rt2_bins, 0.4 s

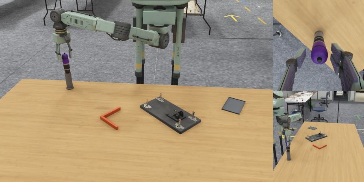R 446 -552 215, -2 -1 -100, 70 -71 -1, 58. Base. Camera 1823 19 788, -86 -9 -50, -10 100 -1

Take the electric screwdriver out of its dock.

0 128 127 98 128 128 128 132 128 128 128
